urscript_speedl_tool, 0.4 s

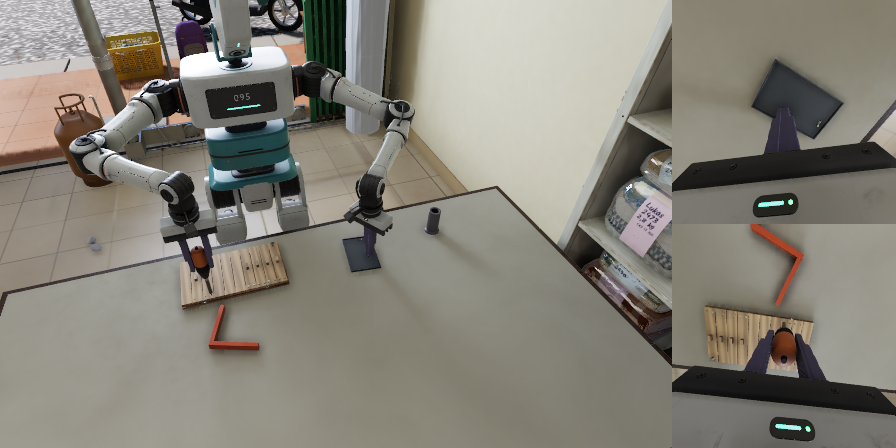R -378 849 802, 0 100 0, -96 0 -29, 37. L 92 975 974, 2 100 2, -76 0 65, 0. Base. Camera 1761, -1 66 75, 100 2 0

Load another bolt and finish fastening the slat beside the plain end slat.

speedl(in_tool([0.001, 0.001, 0.008, 0.00, 0.00, 0.00]), a=5) # right
rq_move(200) # right
speedl(in_tool([0.015, -0.002, 0.016, 0.00, 0.00, 0.00]), a=5) # left
rq_move(255) # left
set_base([0.000, 0.000, 0.000])
